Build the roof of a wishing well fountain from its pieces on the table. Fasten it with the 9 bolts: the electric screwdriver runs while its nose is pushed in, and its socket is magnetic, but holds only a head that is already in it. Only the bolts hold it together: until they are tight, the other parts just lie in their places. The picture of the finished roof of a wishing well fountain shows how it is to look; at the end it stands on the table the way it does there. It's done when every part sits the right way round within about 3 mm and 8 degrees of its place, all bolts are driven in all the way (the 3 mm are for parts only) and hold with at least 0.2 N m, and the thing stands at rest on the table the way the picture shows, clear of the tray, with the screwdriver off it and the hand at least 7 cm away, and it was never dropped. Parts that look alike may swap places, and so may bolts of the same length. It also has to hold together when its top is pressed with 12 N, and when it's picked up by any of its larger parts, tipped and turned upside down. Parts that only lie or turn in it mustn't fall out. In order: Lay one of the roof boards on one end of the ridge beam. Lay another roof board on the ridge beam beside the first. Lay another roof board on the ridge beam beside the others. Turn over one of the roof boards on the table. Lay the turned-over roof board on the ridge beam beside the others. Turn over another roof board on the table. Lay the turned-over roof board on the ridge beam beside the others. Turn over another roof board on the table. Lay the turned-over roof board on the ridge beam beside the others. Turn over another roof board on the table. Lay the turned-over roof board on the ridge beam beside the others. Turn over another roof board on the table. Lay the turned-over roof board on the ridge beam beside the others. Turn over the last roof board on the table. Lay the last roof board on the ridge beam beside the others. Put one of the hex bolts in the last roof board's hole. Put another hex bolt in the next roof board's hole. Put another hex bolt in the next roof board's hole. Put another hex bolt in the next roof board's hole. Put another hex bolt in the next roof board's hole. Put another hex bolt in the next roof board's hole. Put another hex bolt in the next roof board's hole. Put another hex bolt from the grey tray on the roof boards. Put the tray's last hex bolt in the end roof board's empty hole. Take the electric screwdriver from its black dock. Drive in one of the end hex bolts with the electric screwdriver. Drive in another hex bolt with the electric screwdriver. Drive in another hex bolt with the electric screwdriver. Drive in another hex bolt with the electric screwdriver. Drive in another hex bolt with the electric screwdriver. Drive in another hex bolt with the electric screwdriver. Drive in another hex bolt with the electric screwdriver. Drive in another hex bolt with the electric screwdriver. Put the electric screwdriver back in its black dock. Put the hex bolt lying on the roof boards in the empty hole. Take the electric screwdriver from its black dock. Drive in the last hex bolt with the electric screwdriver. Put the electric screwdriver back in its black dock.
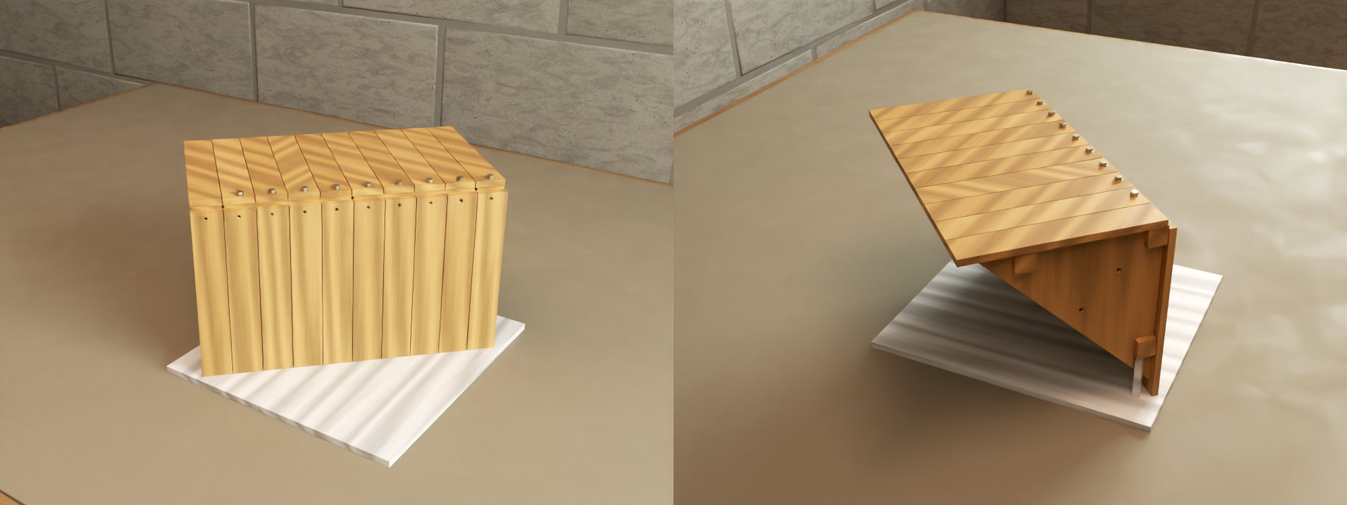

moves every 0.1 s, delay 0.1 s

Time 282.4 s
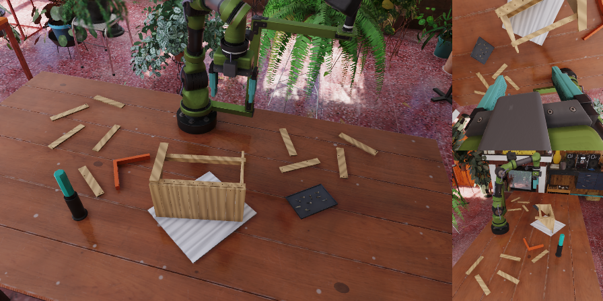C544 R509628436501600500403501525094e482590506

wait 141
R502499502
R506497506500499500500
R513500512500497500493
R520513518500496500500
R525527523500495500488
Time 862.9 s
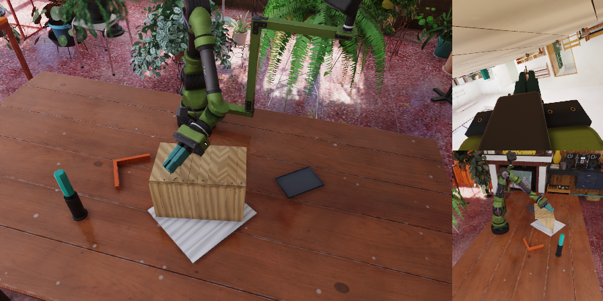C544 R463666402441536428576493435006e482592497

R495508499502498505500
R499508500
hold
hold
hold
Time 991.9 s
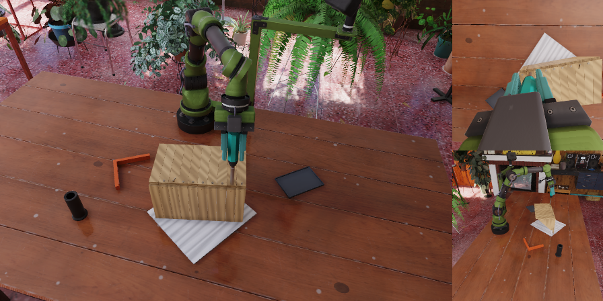C544 R510646395500594467400501504032e485597487

R500504500
hold
hold
hold
R499504500
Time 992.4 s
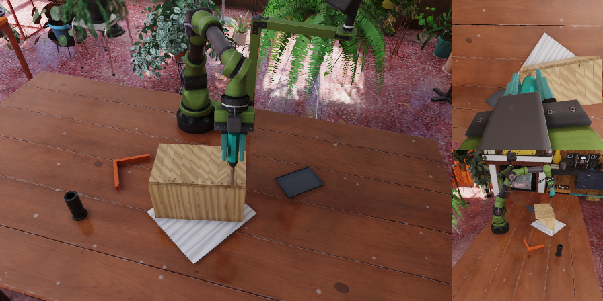C544 R510646395500594467400501504032e485597487

R499505500
hold
hold
R500504499
hold
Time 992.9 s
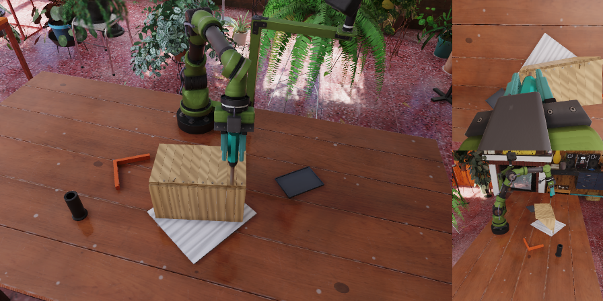C544 R510646395500594467400501504032e485597487

hold
hold
hold
hold
R500505499
hold
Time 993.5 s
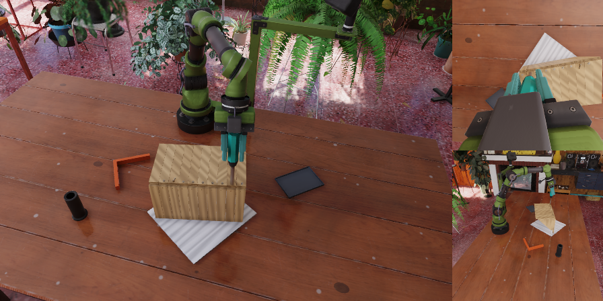C544 R510647395500594467400501504032e485597487

hold
hold
hold
R499505500
R499504500
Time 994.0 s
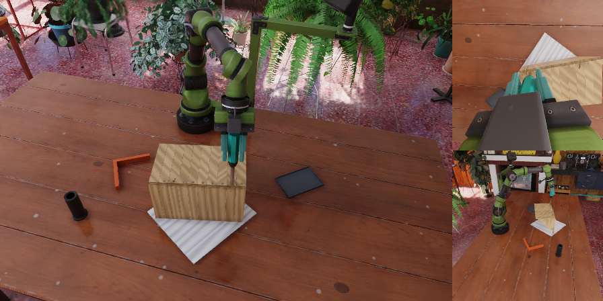C544 R510647395500594467400501504032e485597487

R499501499
R500496499
R500483500
R502472500
R510476497
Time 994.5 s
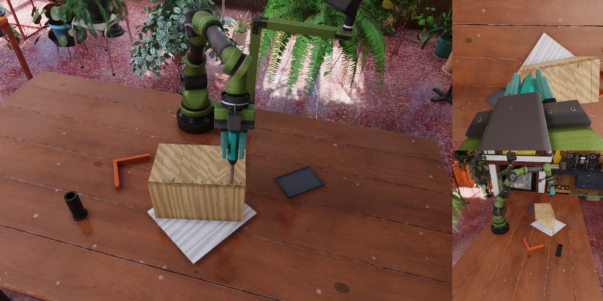C544 R510640395499594467400501504032e485597486

R516493495
R516500494
R512500495
R506500497
hold
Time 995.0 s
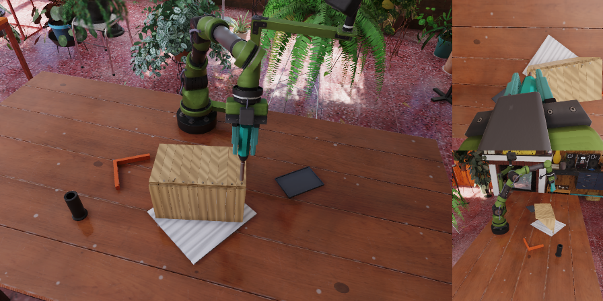C544 R517639393499594467400501504032e489600482

hold
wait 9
R500500501
R500502504
R500505506
R500507506
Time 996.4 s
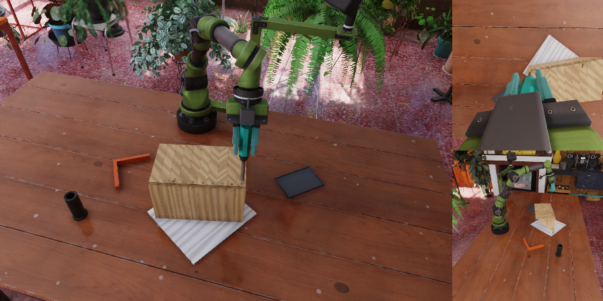C544 R517639394499594467400501504032e488599484

R500508504
R500506502
R500504501
R500503500
R500503500
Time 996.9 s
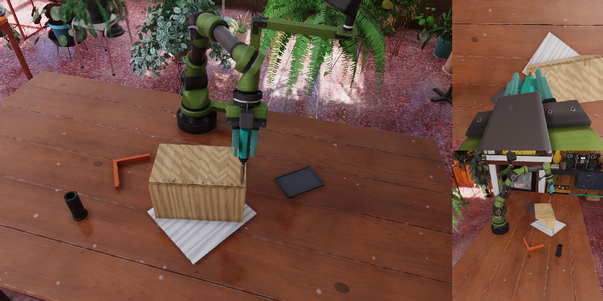C544 R517643395499594467400501504032e488598485

R500502500
R500501500
R500500499
R500500499
hold
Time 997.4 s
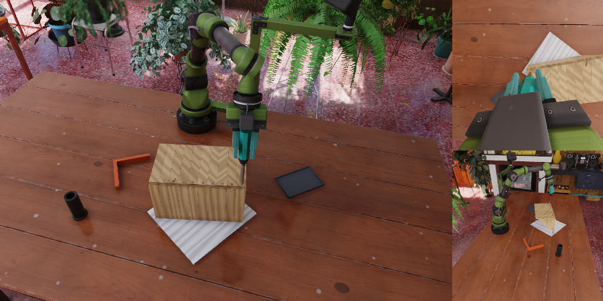C544 R517644395499594467400501504032e488598485

R500501500
R500502500
R499503500
R500505499
R500506499
R500506499
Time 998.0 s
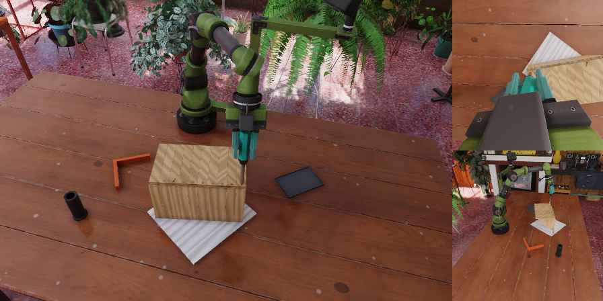C544 R517644395500594467400501504032e488599485

R500506500
R500506500
hold
R500505500
hold
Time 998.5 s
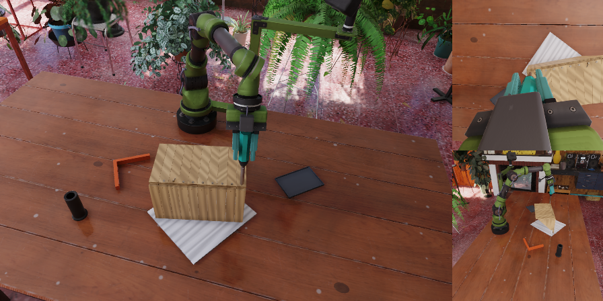C544 R517645394500594467400501504032e488598485

hold
hold
hold
hold
R500505500
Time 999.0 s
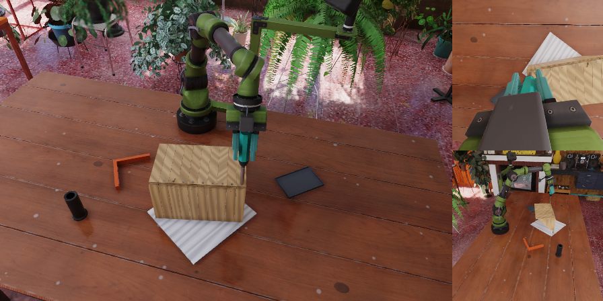C544 R517645394500594466400501504032e488598485

hold
hold
hold
hold
hold
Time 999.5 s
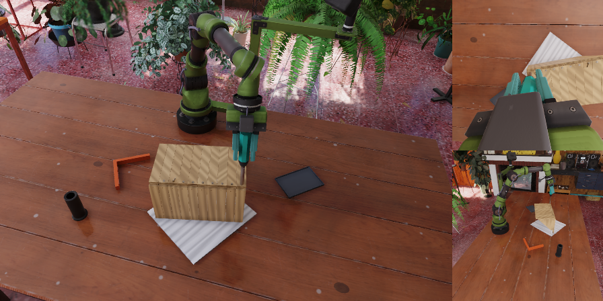C544 R517646394500594466400501504032e488598485

hold
hold
hold
R500505499
hold
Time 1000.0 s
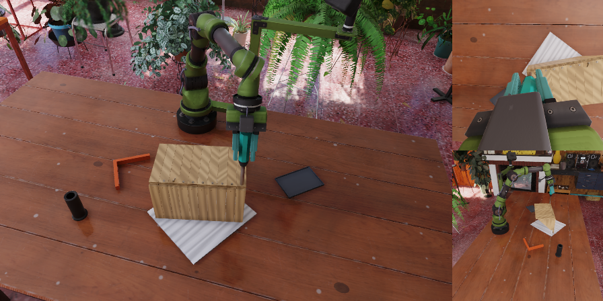C544 R517646394500594467400501504032e488599485

hold
hold
hold
hold
hold
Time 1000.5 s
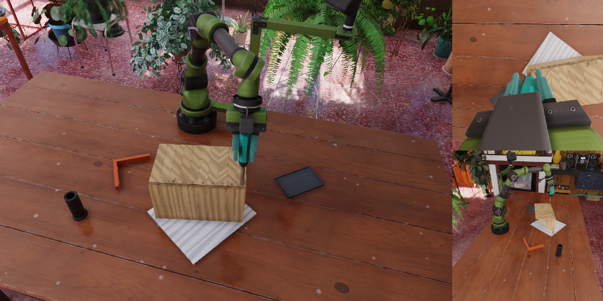C544 R517646394499594467400501504032e488599485

hold
hold
R500505499
hold
hold
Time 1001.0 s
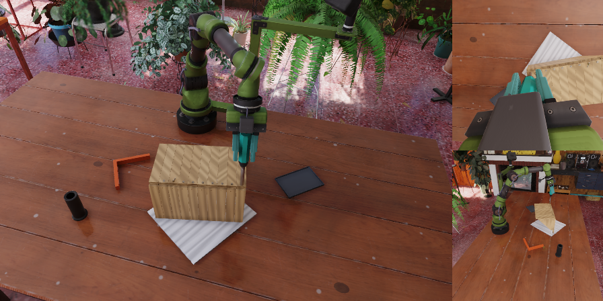C544 R517646394499594467400501504032e488599485

hold
hold
R500505500
hold
hold
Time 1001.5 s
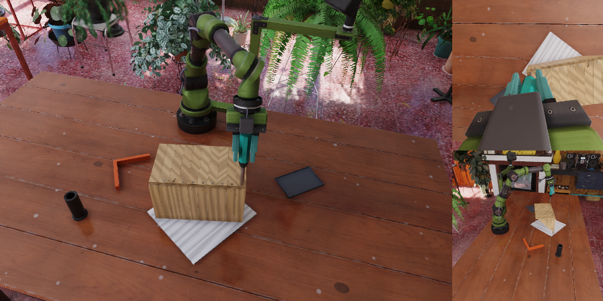C544 R517646394499594467400501504032e488599485

hold
hold
hold
R499505500
hold
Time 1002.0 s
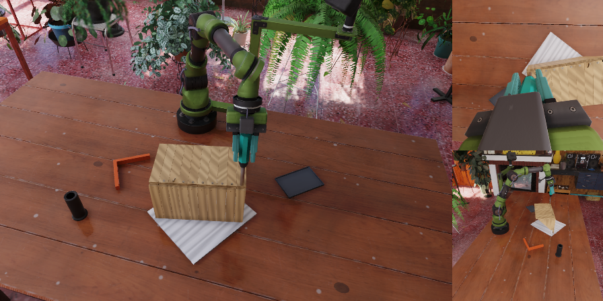C544 R517646394500594467400501504032e488598485

hold
R500505499
hold
hold
hold
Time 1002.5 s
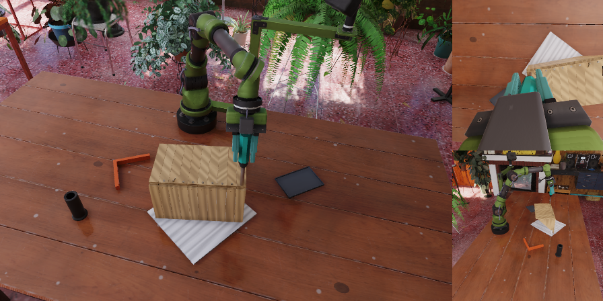C544 R517647394500594467400501504032e488599485

hold
R500503499
R500500499
R499489499
R499475499
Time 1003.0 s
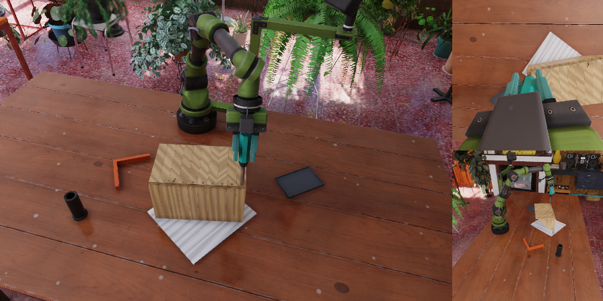C544 R517645394499595468400501504032e488599484

R499472497
R500486496
R500498496
hold
hold
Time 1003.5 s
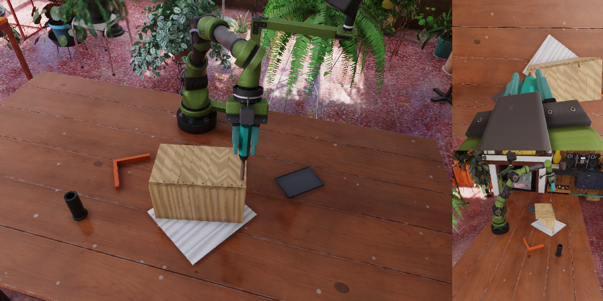C544 R516638393499594467400501504032e489600482

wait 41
R499499500
R491496501500502500500
R480492502500504500500
R466493504501505500500
R456497505501507500500
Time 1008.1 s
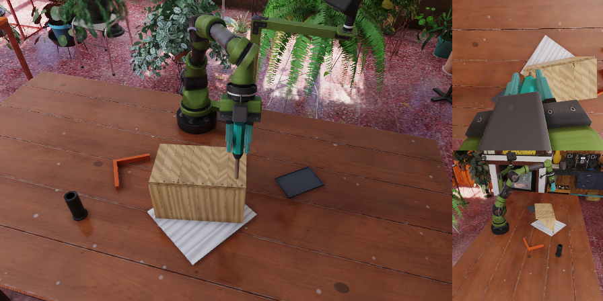C544 R508636393498594467400501509032e486599484

R450499505501508500500
R448499505501508500500
R445499506501509500500
R444500507501509500500
R444500506500509500500
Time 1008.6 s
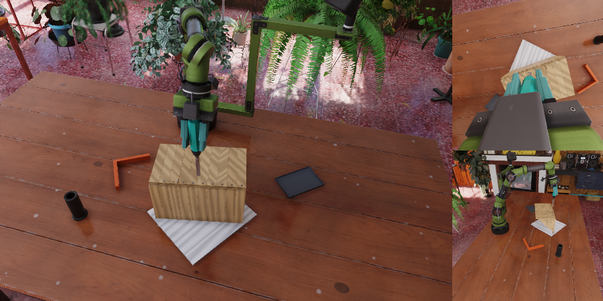C544 R479636394493595469403501525032e478596488

R445500505500508500500
R446501505500508500500
R447504505501509500500
R448508505501509501500
R449511505500509501500
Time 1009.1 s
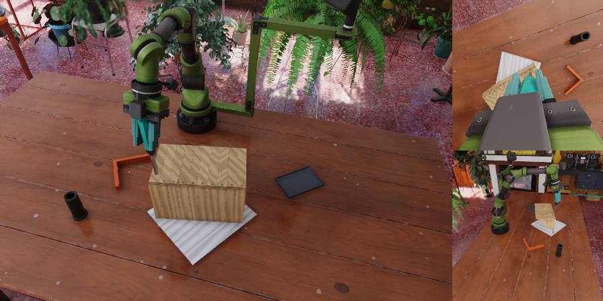C544 R450638395488595471408501540032e471596487

R449513506499509500500
R448514507500508500500
R449515506500508501500
R449516505500509501500
R449517505500509501500
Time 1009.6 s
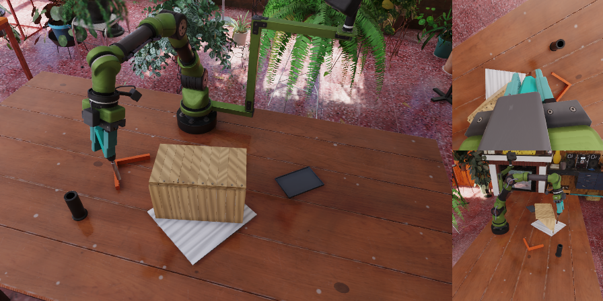C544 R422647397483595473416500554032e463600483

R451517505499508500500
R451517504499508501500
R452517504499508501500
R456517505499508501500
R461517505499507501500
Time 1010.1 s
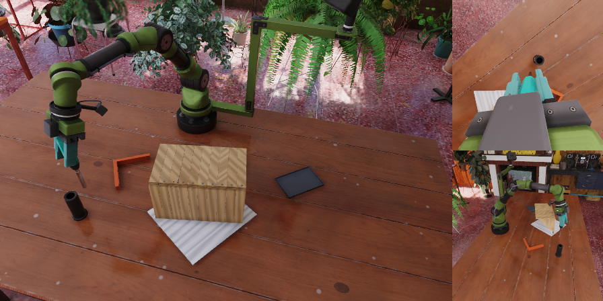C544 R396656398479594475425501567032e452607477

R472516503500505500500
R482514501500503500500
R491515500
R497519500
R501525500
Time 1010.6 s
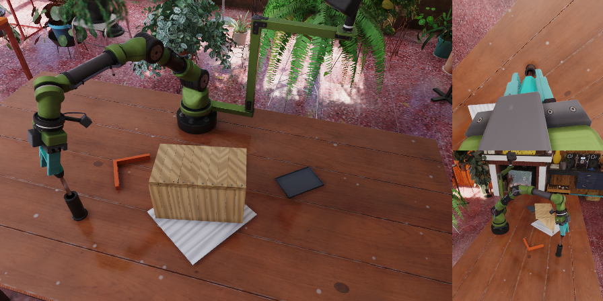C544 R386666398477594476429501571032e447612474

R502530500
R502531500
R501528500
R501523500
R501520500
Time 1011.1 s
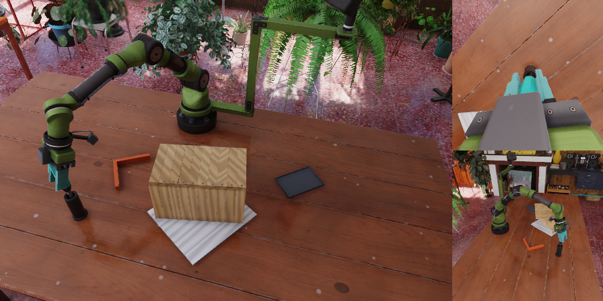C544 R387681398477594476429501571032e447613473

R500518500
R500515500
R499508500
R500502500
hold
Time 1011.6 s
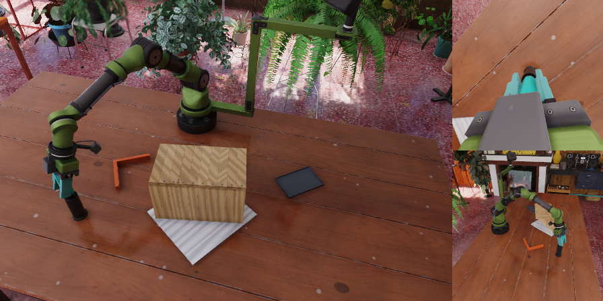C544 R387688398477594476429501571032e446614472

hold
R500500500500500500522
hold
hold
hold
hold
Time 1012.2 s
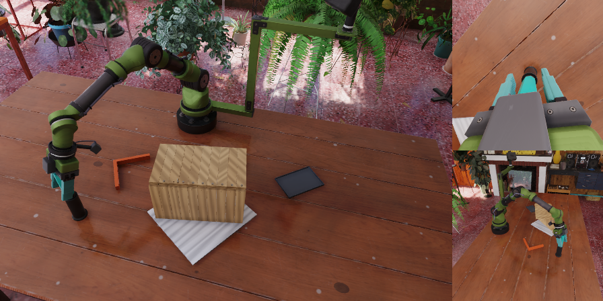C544 R387688398477594475429501571054e446614472

R502493502
R505483504
R507471507
R509464509
R509463510
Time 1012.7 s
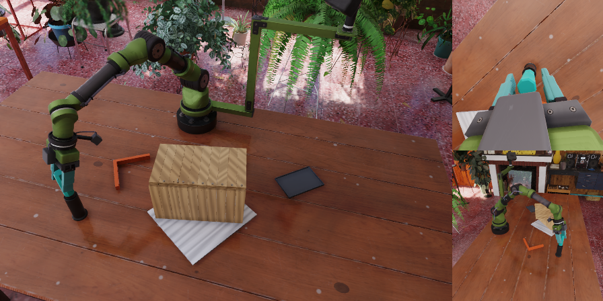C544 R389677401477594475429501571054e449609476

R509468509
R507476507
R505483504
R503490502
R501496500
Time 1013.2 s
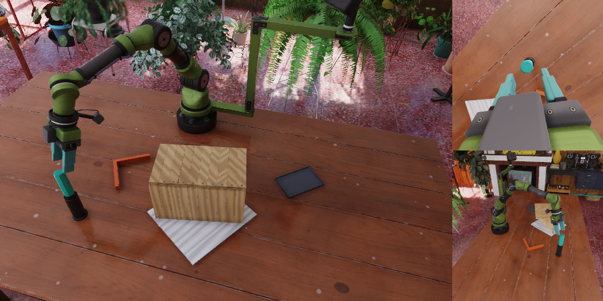C544 R393665404477594475429501570054e452604481

hold
hold
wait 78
R501499500500500500503
R506492499501498500500
R513485497503496500493
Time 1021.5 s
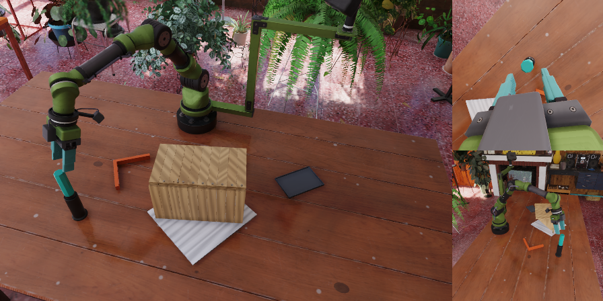C544 R394663404477594476428501570057e453604481

R527486494505492499500
R540493492507487499484
R548500491509485499500
R551503490509484498495
R551504490509484497500
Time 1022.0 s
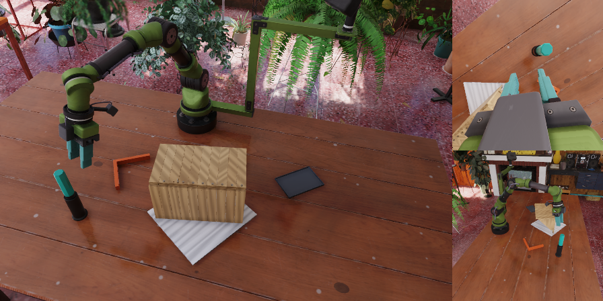C544 R412660401482597483416494554036e460602480

R550504491509484497494
R550505490508484497500
R549506489507484497495
R550506489507483496500
R551505490507483496494
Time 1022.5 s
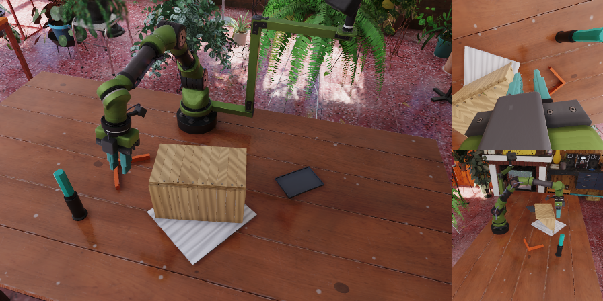C544 R440662397490599494403492524025e466604476

R550505491507484496500
R548506491507485495496
R544506492506486495500
R539507493505487496500
R529510494503491497500
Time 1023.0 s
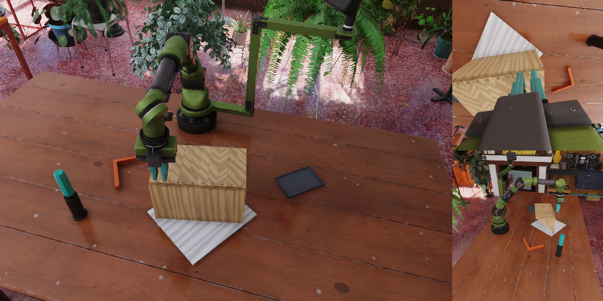C544 R468666394499600505400499492015e473610468

R516512496502495498500
R507508499
R503503500500499499503
hold
hold
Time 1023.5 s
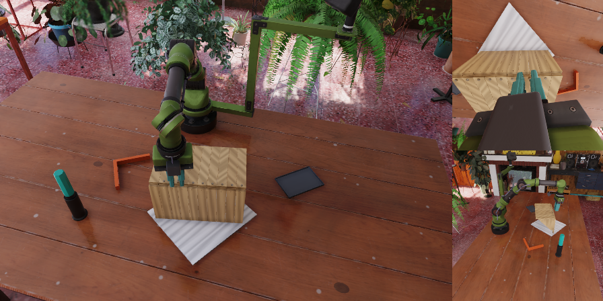C544 R473669393500600507401501487015e474611467

hold
R499500500500500500503
R499500500500500500496
hold
hold
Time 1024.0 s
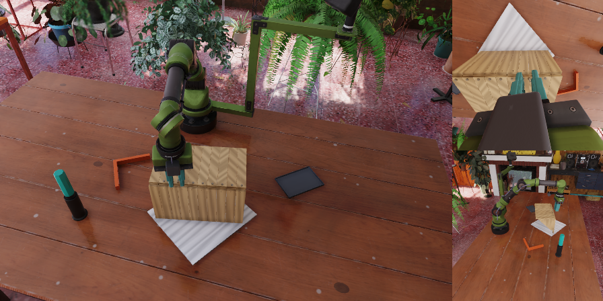C544 R472669393500600507401501487014e474611467

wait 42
R500501503
R500505512500499500500
R499508521500498500500
R498510526500497500500
R498510523500497500500
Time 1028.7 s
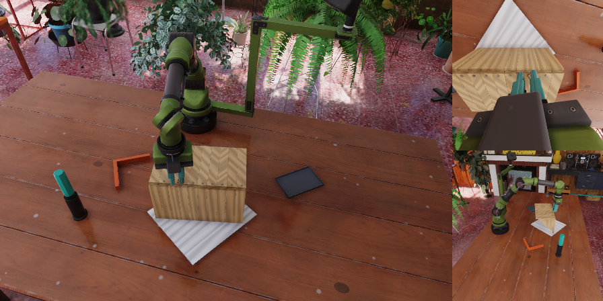C544 R472672400500600507401501485014e473605474

R499511514
R499510505
hold
R500502500
R500500500500500500486
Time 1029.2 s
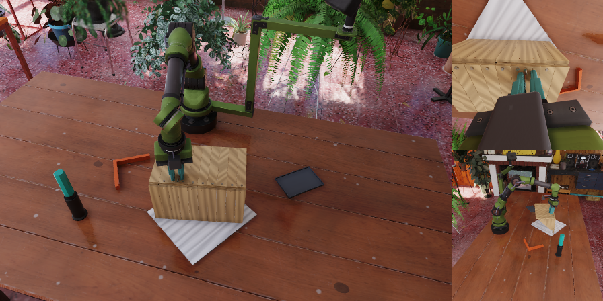C544 R471676405500600507401501483014e473603477

hold
hold
hold
hold
hold
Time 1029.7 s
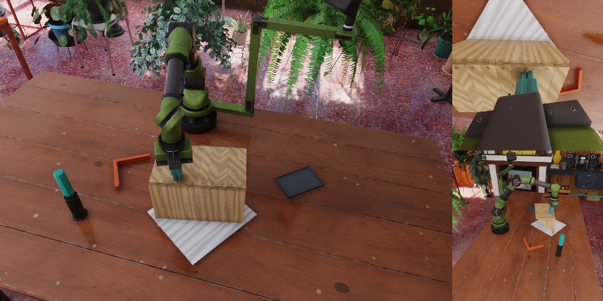C544 R471676405500600507401501483002e473603477

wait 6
R501498501500502500500
R502495502500506500500
R506495503499512500500
R510498505499519500500
R514500508500527500500
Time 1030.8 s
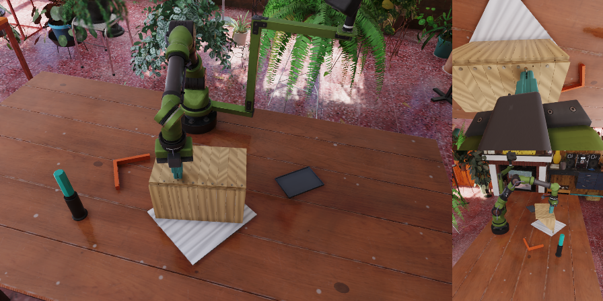C544 R473674406501600506400501497002e474601479

R517500510500533500500
R519500510500535500500
R519500511500535500500
R516500510501532500500
R513499508501527499500
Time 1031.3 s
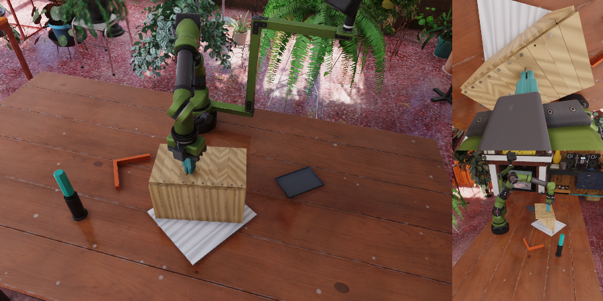C544 R482674412504600505416501555002e478598484

R509502505500519499500
R506504503500511500514
R503504502500505500512
R501502501500502500500
hold
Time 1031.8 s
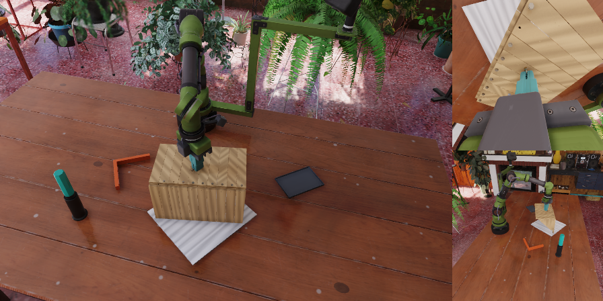C544 R485676414506600504433501574002e479597486

hold
hold
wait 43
R500497500500498500500
R501490500500493500500
R501486500499485499500
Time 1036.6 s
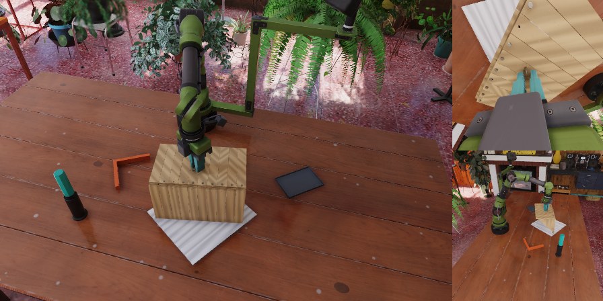C544 R486674414506600505430501571014e479597486

R500488500498475499500
R500492500498468499500
R501495501498465499500
R500496501498464499500
R500497500498463499500
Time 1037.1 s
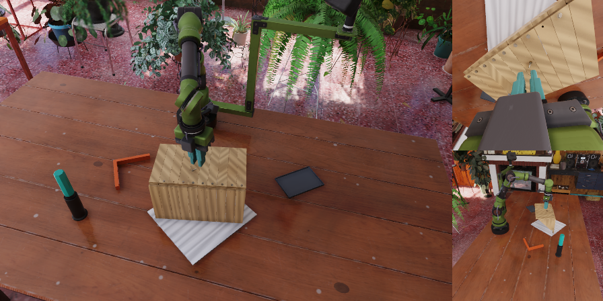C544 R486670414506600504404504528014e477596488

R500498500498463499500
R501498500499463498500
R500499500499463498503
R500499500498463499500
R500499501498463499500
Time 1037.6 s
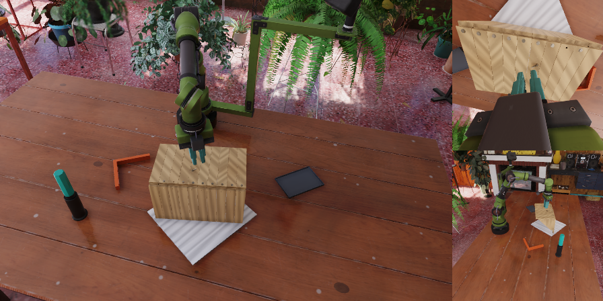C544 R486669414506600505409507460015e475596488

R501499501498463499496
R501500500498464499500
R501500500498464499500
R500500500498463499505
R501499500498463498500
